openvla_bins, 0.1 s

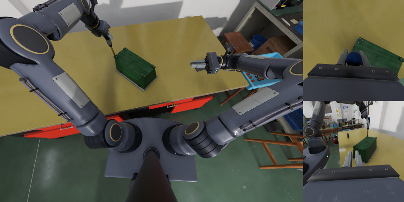R 232 -204 566, -99 1 16, 5 -92 39, 9. L -271 -400 631, 14 -6 99, 95 29 -11, 35. Base. Camera 1469, 0 -39 -92

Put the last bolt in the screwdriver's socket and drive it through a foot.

128 128 128 128 128 128 23 128 129 130 128 128 128 0 128 128 128
